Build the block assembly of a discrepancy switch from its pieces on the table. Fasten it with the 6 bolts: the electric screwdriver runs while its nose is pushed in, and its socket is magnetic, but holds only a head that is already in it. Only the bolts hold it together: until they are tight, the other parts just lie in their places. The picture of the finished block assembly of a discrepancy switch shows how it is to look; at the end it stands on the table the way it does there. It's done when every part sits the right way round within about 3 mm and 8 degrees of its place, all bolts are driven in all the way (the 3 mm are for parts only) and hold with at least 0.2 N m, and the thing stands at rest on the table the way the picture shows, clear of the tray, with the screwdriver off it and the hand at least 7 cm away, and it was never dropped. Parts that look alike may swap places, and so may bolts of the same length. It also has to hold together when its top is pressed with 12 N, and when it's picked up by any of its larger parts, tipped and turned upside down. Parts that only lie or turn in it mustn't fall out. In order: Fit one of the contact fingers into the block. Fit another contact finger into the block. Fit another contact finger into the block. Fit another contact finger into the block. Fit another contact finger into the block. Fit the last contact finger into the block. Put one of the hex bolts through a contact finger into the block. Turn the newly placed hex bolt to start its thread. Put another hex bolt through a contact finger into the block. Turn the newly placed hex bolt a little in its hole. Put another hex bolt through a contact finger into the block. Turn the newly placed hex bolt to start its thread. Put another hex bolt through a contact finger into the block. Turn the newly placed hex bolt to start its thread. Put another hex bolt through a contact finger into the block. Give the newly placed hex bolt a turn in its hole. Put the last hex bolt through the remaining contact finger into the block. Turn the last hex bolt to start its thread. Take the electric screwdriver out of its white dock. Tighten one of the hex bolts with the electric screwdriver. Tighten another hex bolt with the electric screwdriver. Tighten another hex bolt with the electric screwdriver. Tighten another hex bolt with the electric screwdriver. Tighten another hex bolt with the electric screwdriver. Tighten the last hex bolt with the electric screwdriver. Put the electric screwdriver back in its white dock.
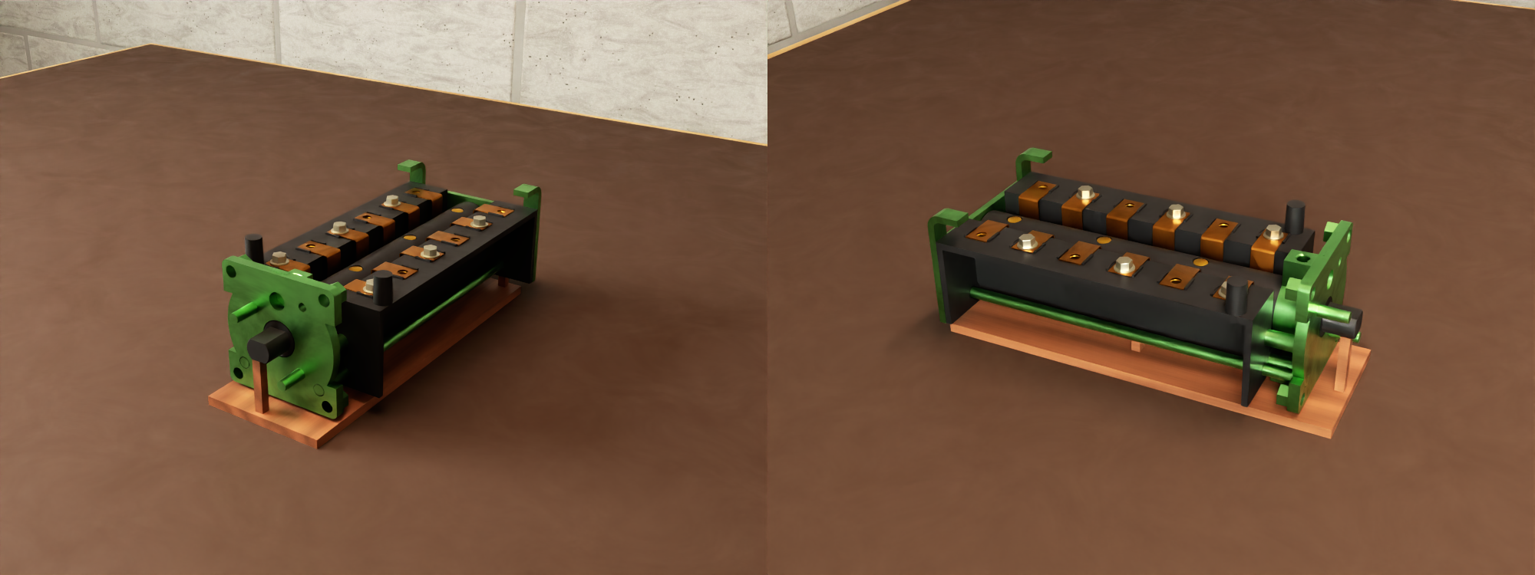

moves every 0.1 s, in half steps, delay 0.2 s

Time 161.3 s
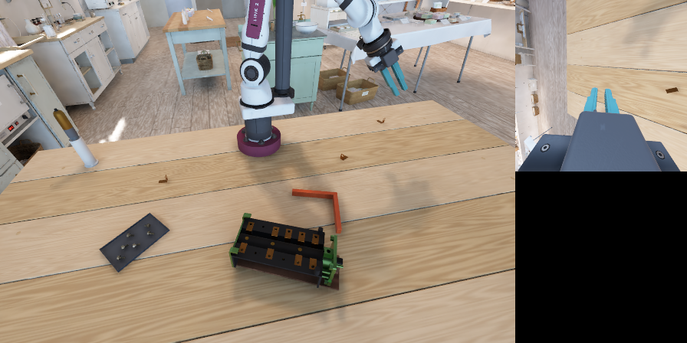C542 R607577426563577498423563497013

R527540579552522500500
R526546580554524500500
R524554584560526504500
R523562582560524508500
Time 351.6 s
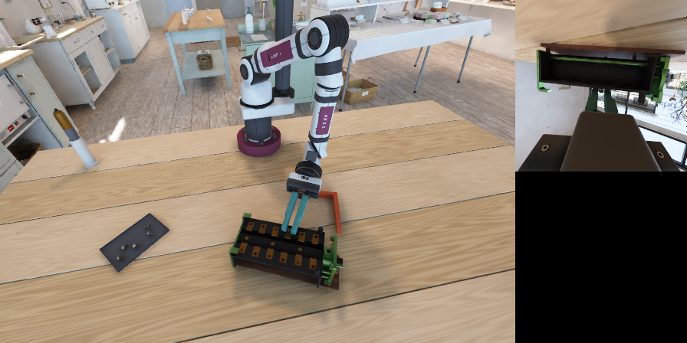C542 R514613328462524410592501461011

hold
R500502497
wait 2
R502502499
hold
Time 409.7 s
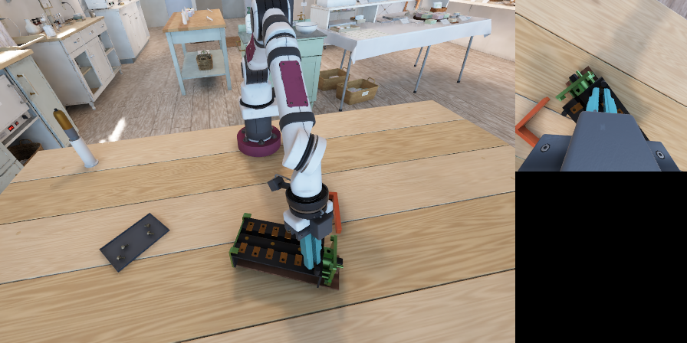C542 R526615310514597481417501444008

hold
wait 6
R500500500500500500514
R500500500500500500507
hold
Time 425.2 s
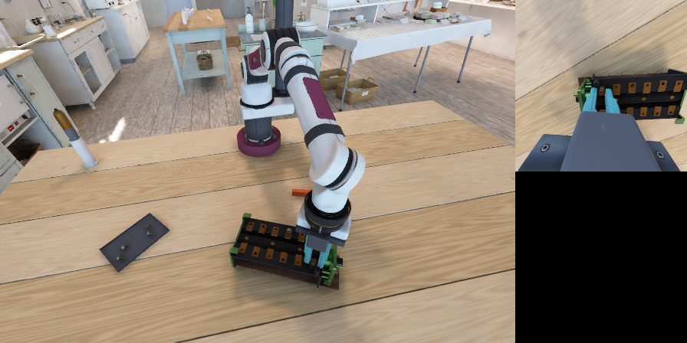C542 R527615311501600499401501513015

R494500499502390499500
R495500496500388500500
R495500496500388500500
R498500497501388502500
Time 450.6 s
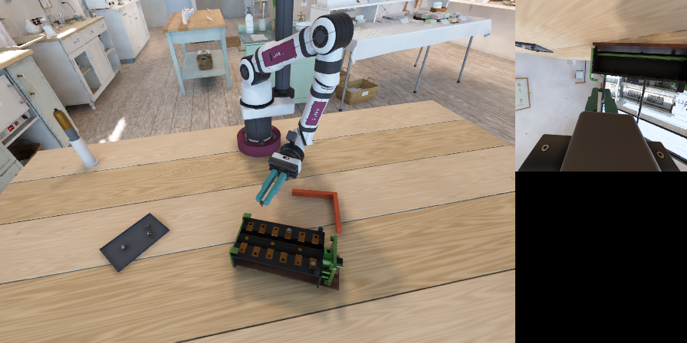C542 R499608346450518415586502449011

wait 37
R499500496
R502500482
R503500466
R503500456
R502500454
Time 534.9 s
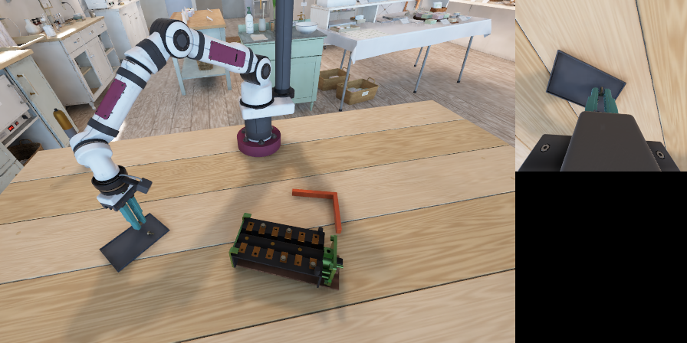C542 R416629343500600500531500595011

R500516500
R500508500
R500502500
hold
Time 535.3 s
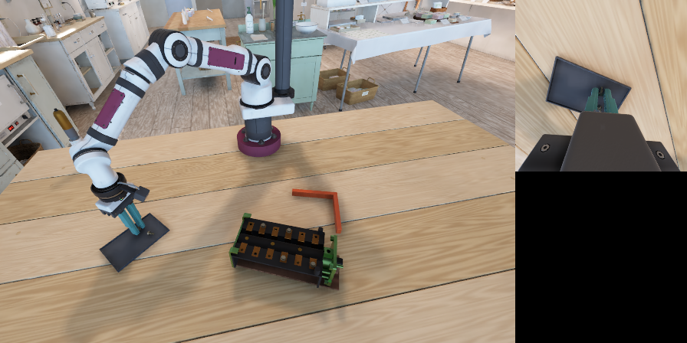C542 R416633342499600500532500595011

hold
R500500500500500500514
hold
hold
hold
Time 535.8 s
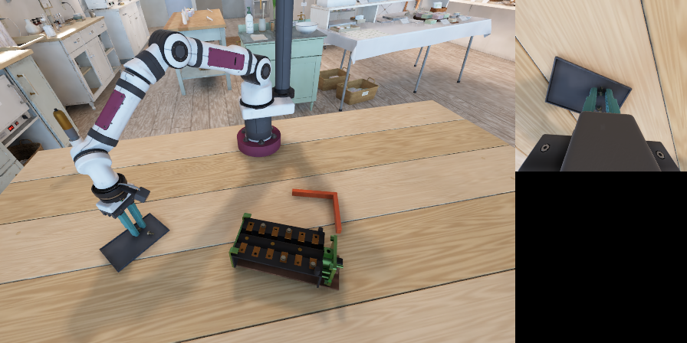C542 R416633342499600500532500595025

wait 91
R500496500
R500492500
R500484500
R500476500
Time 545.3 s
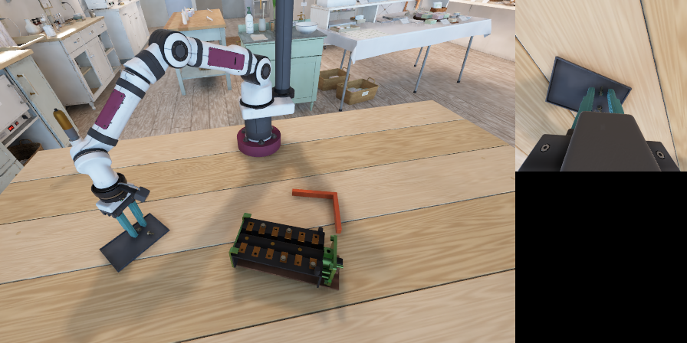C542 R416633342499600500532500595025

R500472500501490502496
R503468500505472506500
R506468498509450513500
R508472497515430517500
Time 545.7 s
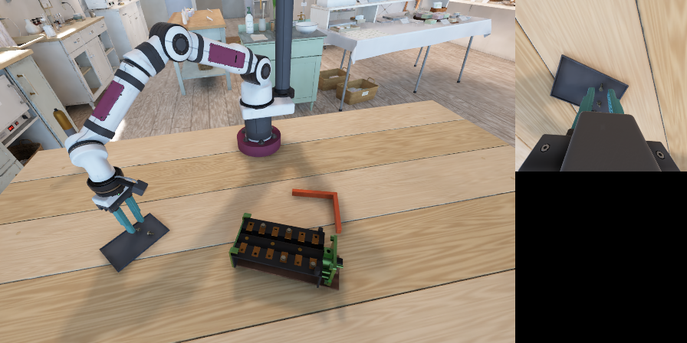C542 R416626343497600501522500597021

R510478497520420518500
R514482495524416520500
R515486494528416519500
R515488494532418517500
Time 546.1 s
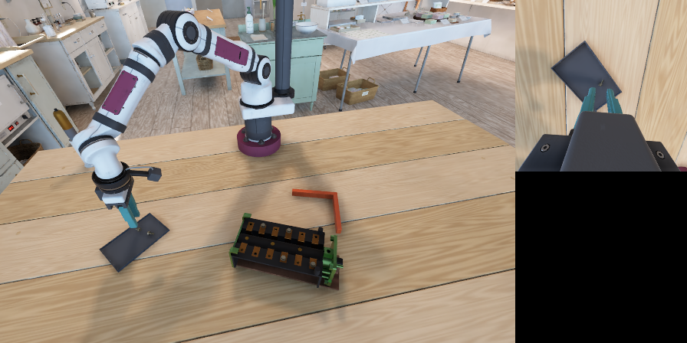C542 R419621342480598508466486593021

R515492494536422516500
R515494494541424515500
R514496495545426514500
R514496495548426515500
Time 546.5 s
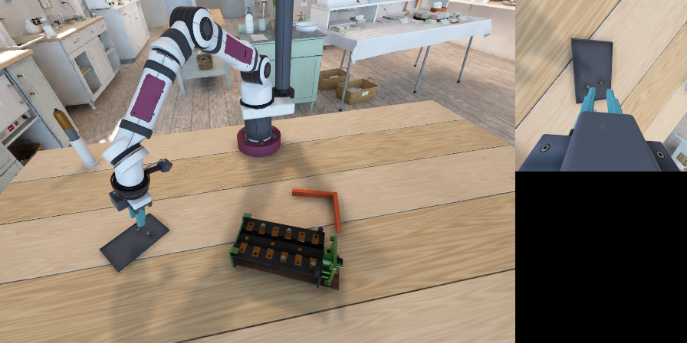C542 R422620342461591516423459549021

R514498495551428513500
R514500495555432512500
R515504497559434509500
R514506495562436507500
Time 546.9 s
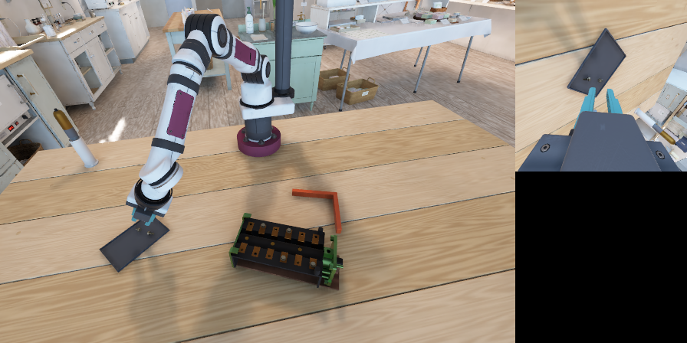C542 R425619342442579522418445483021

R511508495565440508500
R510510497566444506500
R509514499568448502500
R506520498568452502500
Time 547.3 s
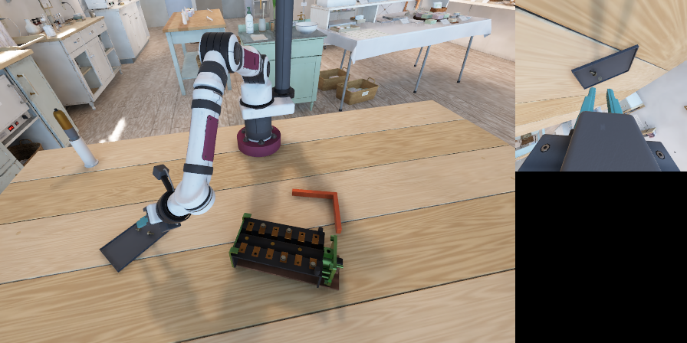C542 R427620341427563527442465426021

R496522501556464502500
R485522506533480501500
R483518507514492499500
hold
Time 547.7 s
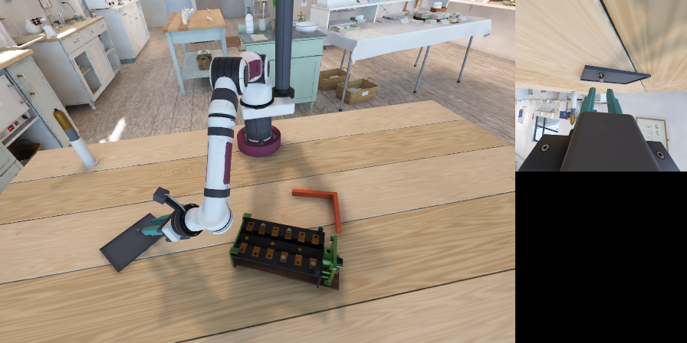C542 R425624341419551529465500406021

hold
hold
hold
hold
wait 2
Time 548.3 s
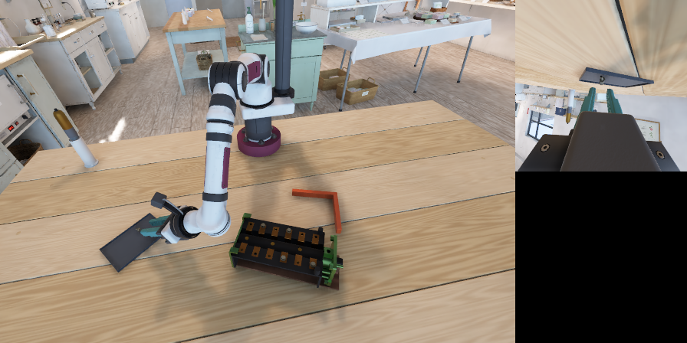C542 R424625342419551529467501406021

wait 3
R496502501
R479512505500504500500
R465520510500506500500
R464522511
R471520511
R480512507
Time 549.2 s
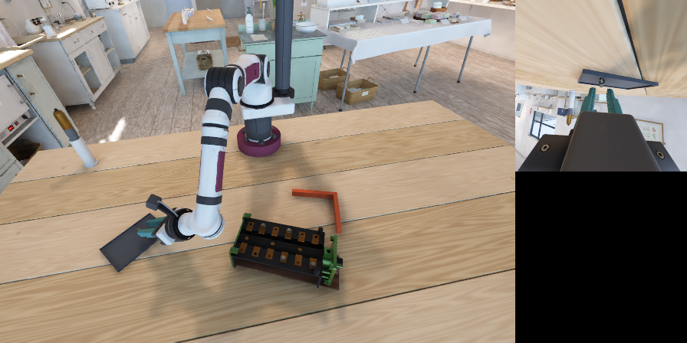C542 R419628343420551532464502407021

R488508504
R492504503
hold
hold
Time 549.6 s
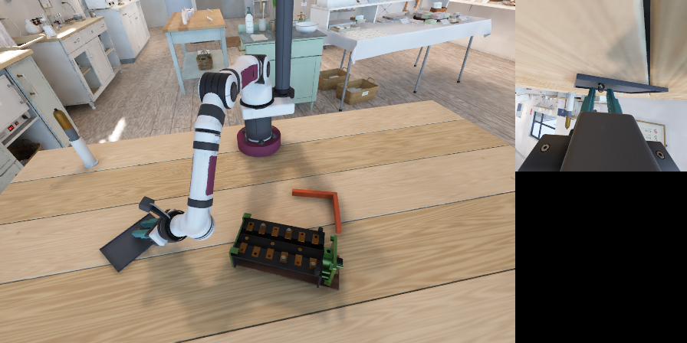C542 R415631345420551532464502407021

R500500500500500500479
hold
hold
hold
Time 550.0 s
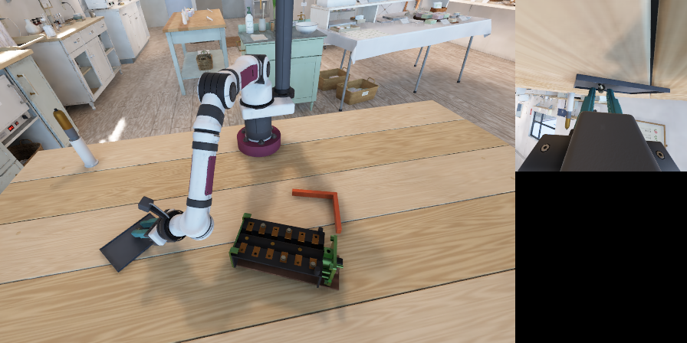C542 R415631345420551532464501407013

hold
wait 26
R500492500
R500480500
R502466499500498497500
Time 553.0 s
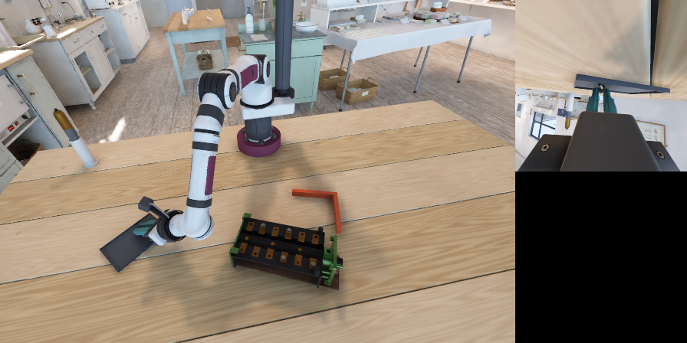C542 R415630345420551532464501407008

R508456497500496493500
R529448489499492486500
R555444480499484478500
R573450474496480474500
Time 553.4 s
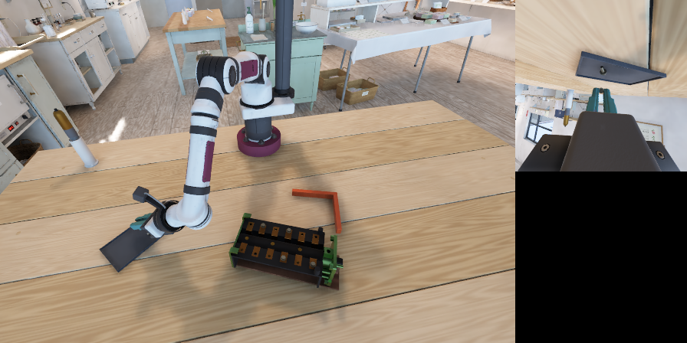C542 R418621343422556528468503405008

R583460472494480472500
R591468472495478469500
R593474472495478469500
R594480474494480467500
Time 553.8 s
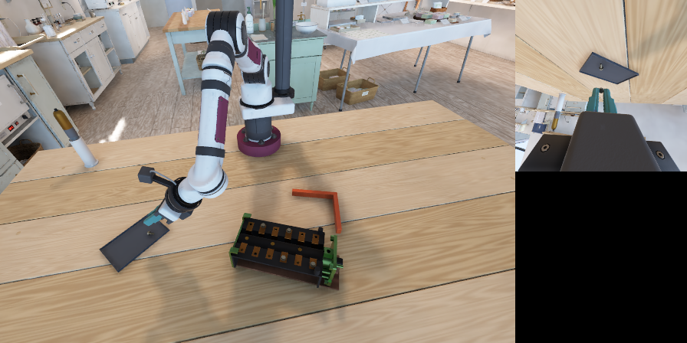C542 R435612338431572513485504401008

R597486477494480467500
R598488479495480466500
R599488483497482465500
R600488485500482466500
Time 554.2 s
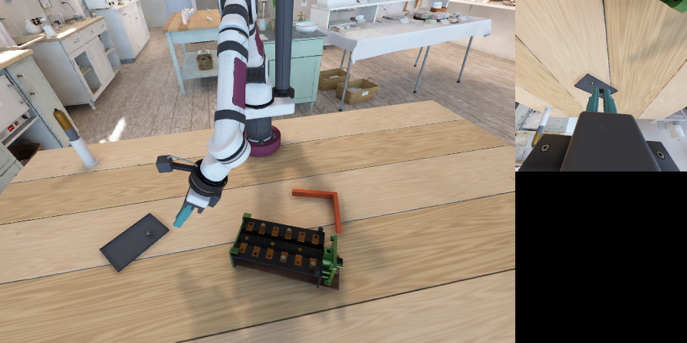C542 R459608332451587499503500400008

R598490486500482466500
R598494489501484464500
R600498492503484463500
R601500493504484465500
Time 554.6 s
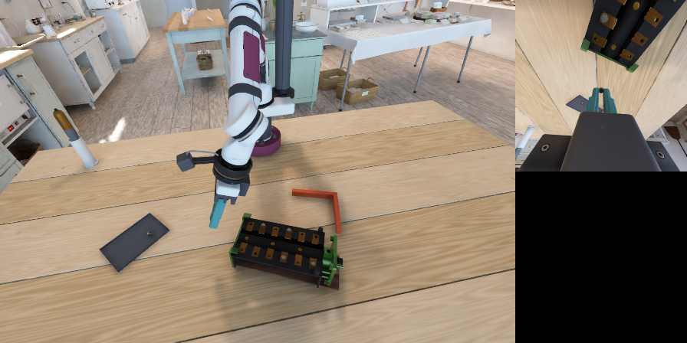C542 R478606329472596495514499401008

R601500496507484465500
R602504501510482466500
R600506505511482467500
R596510507512482469500
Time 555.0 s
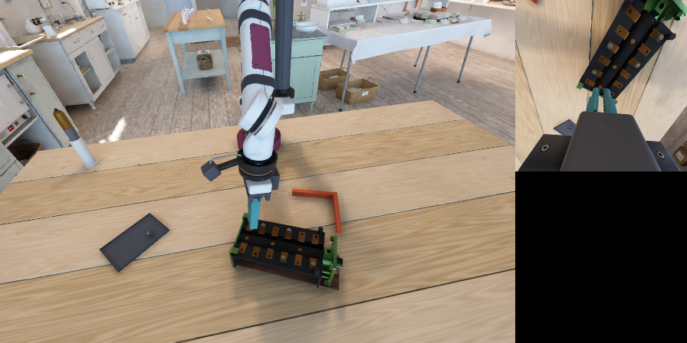C542 R499606329496600498526499404008

R589512507512484469500
R568516505510486473500
R544518503509486479500
R521512502506492488500
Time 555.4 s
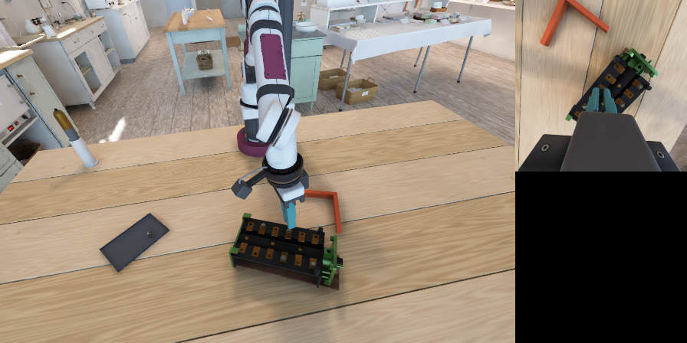C542 R518609330517598507538500407008

hold
hold
R502500499
hold
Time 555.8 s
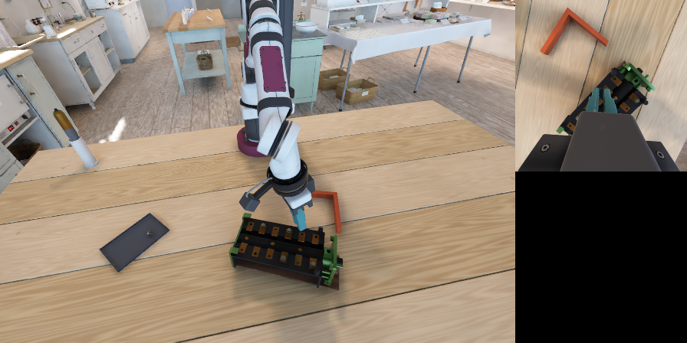C542 R520610330521597510541500409008

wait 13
R502500499
R514502492
R529502486
R533504484
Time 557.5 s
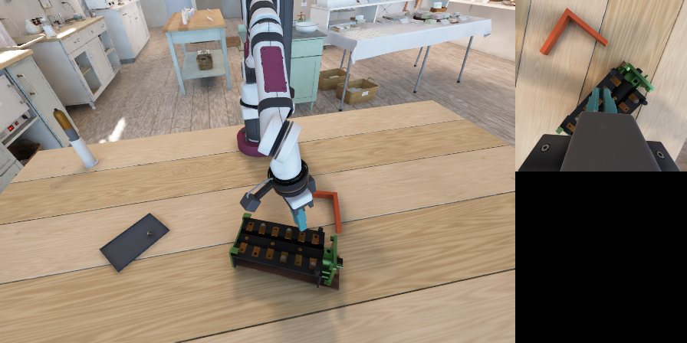C542 R522610329521597510541501409008

R530504483499500498500
R519508489
R509512496
R503510498
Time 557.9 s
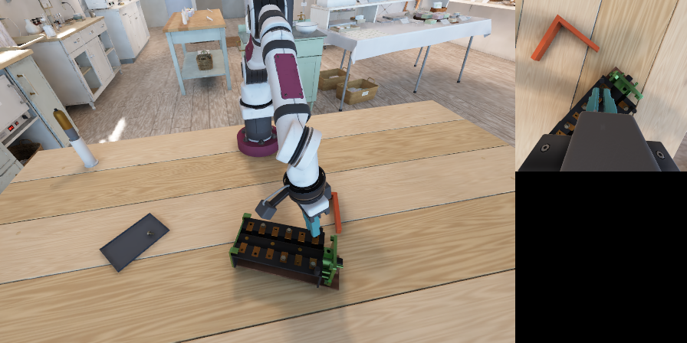C542 R528612326522597510541501409008

R502506499
hold
R500502500
R500502500
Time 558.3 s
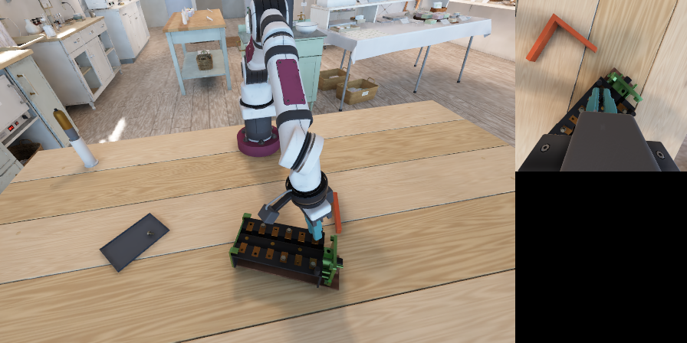C542 R528613326522597510541500409008

R500502500
R500502500
R500502500
R500504500
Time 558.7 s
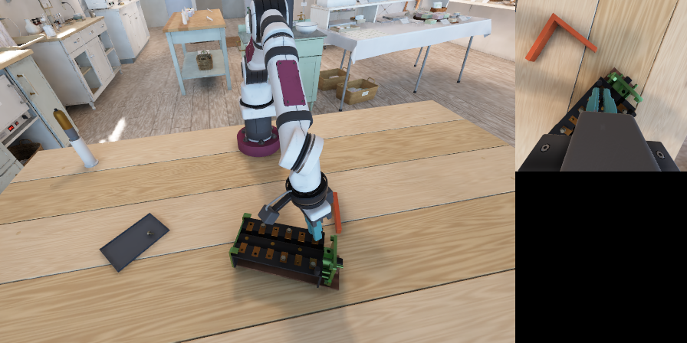C542 R528614326522597510541500409008

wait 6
R500502500
R500498500
R500496500
hold
R500500503
hold
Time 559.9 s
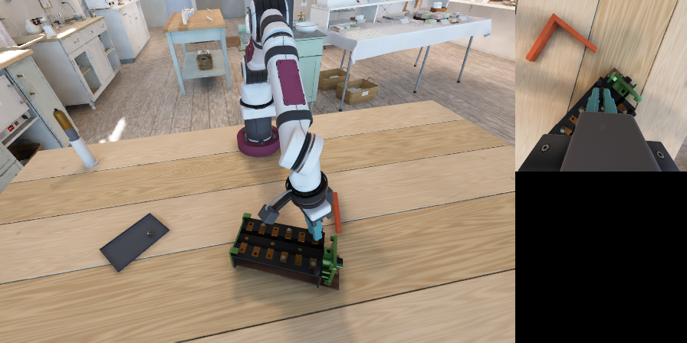C542 R528613326522597510541500409008

R500502500
hold
R500502500
R500502500
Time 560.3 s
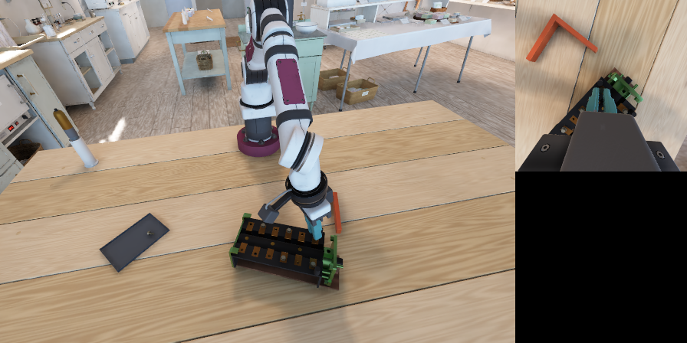C542 R528614326522597510541500409008

R500504500
hold
R500502500
hold
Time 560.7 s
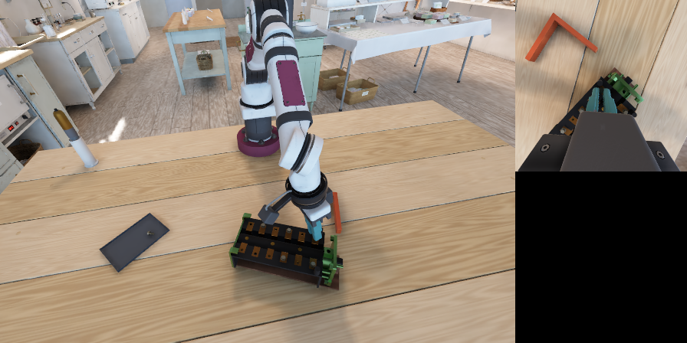C542 R528614326522597510541500409008

hold
hold
hold
hold
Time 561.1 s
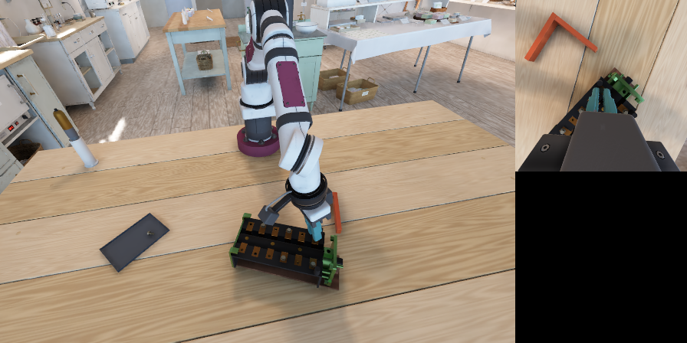C542 R528614326522597510541500409008

R499504498
R499506498
R500504500
R500504500
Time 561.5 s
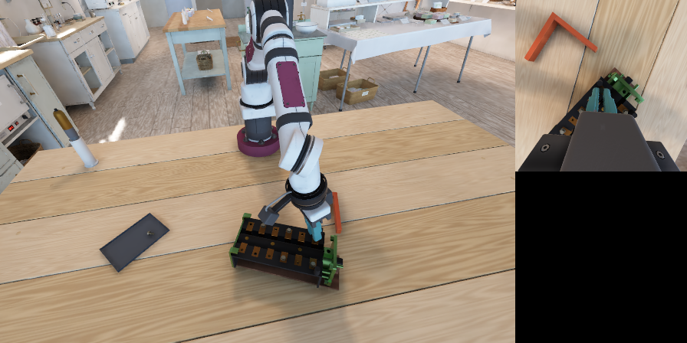C542 R528615326522597510541500409008

hold
hold
hold
R501504502
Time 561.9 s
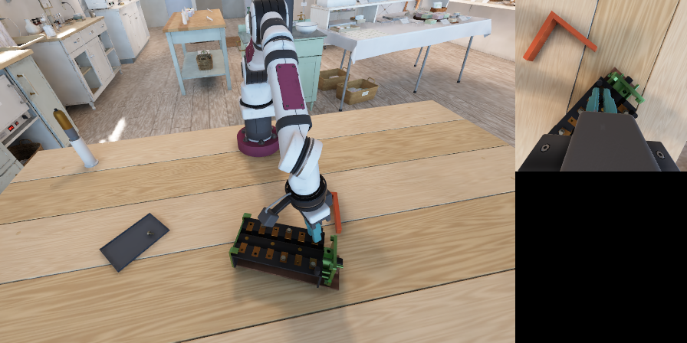C542 R528615326522597510541500409008

R498504501
hold
R497502500
R499502498
hold
R499502498
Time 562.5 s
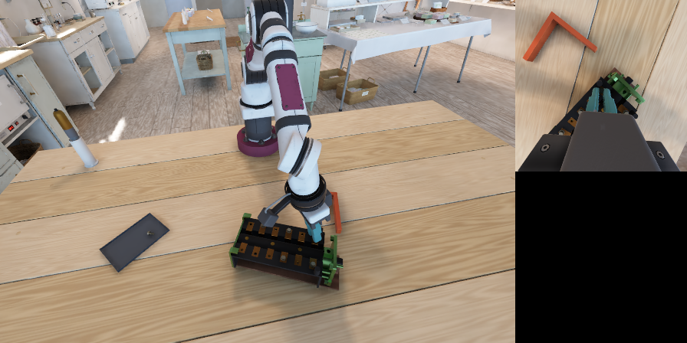C542 R528615326522597510541500409008

R500502497
hold
R502502499
R500502500
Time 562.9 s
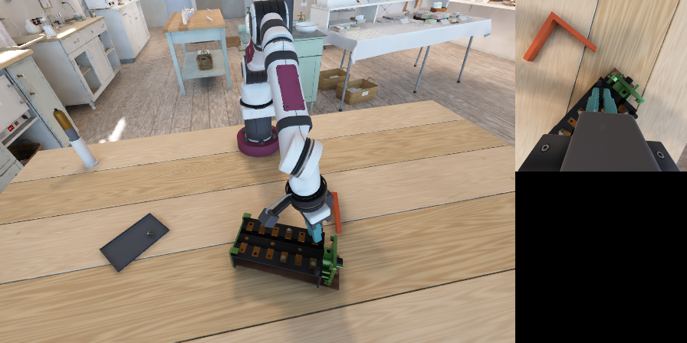C542 R528615326522597511541501409008

hold
R499502498
hold
hold
hold
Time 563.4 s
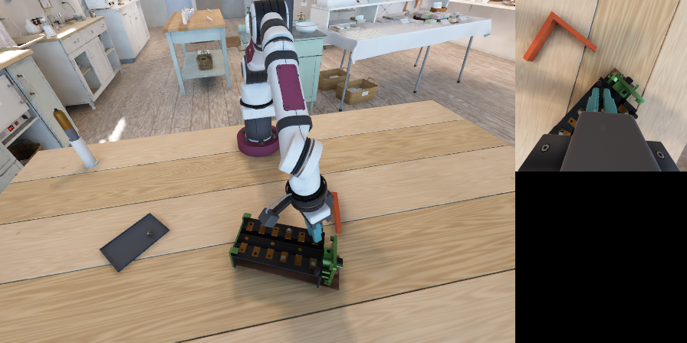C542 R528615326522597510541500409008

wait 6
R500500500498500501515
R500500500498500501507
R500500500500500500500
R500496500
R500492500
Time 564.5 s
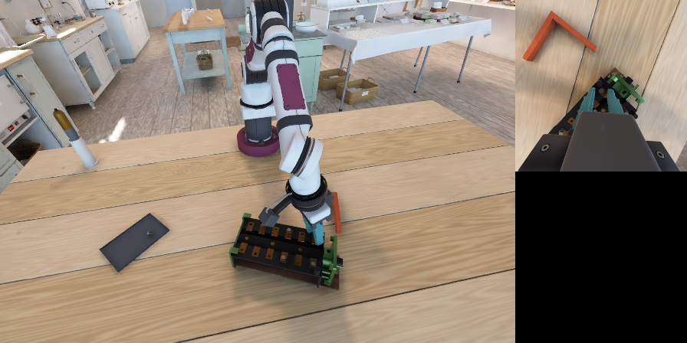C542 R528615326522597510541500409015

R500486500
R500480500500500500503
R500480497501510502500
R500486497505528506500
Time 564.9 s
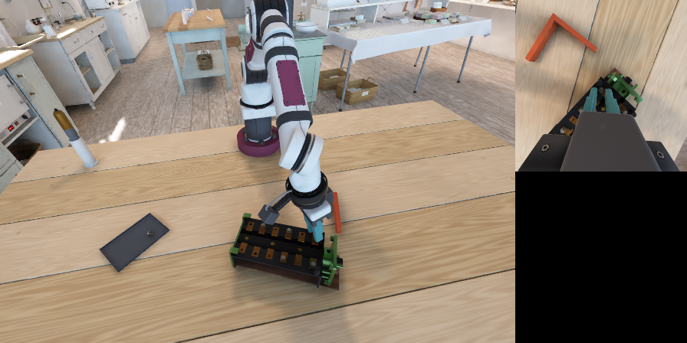C542 R528612326522597510541500409015

R500492500508552511500
R499496498511576515500
R499498496512590516500
R502500496511596515500
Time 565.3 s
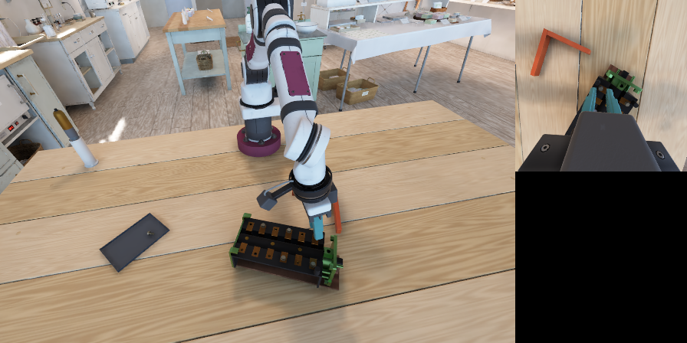C542 R529610326518598508504507400018

R502500496508600514500
R499500496506600515500
R499500496505600514500
R502500496504602512500
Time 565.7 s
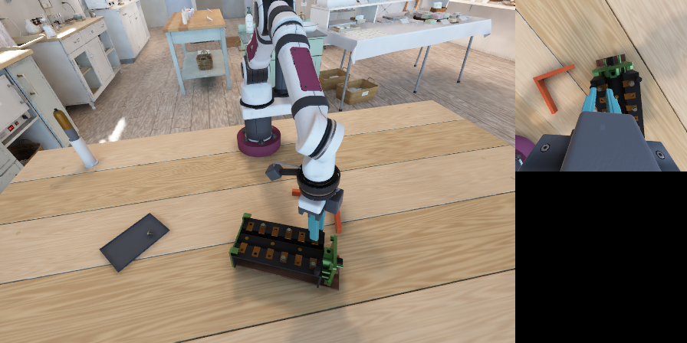C542 R530610325511599504434510426018

R500500497501594512500
R500502497500582510500
R502504499500566507500
R500504500499546506500
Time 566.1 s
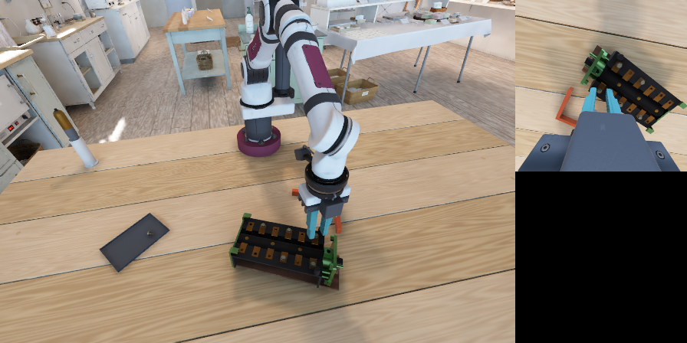C542 R531610324502600500400502493018

R500502500498526501500
R500502500500510500500
R500500500500502500500
R500500500
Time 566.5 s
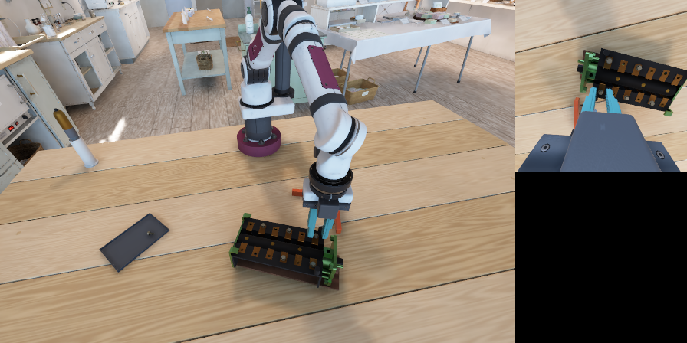C542 R531611324501600500401501510018

hold
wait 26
R500500500497504500497
R498502504492510496500
R499502508489516491500
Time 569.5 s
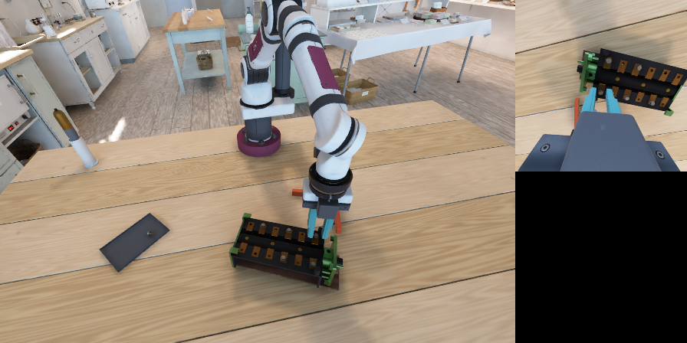C542 R531611324501600499401501512016

R499504508487520489500
R497506507489520491500
R500512503494512495500
R502514499498504497500
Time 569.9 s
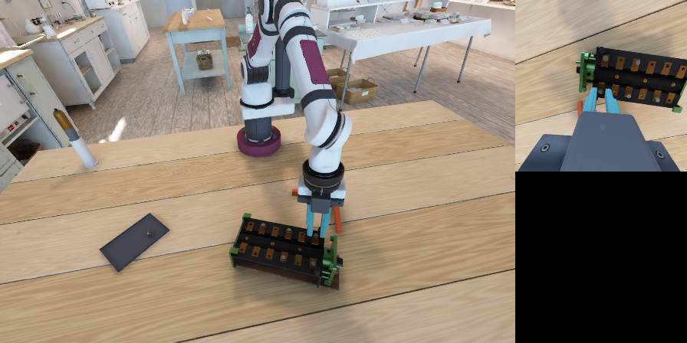C542 R531612325506599490403508523015

R502514499
R500510500
hold
R500502500
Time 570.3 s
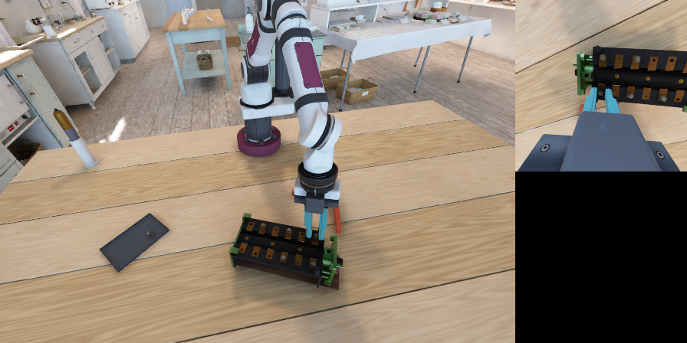C542 R531615325508599488404511526015

hold
hold
R500500500500500500495
hold
R500498500500500500495
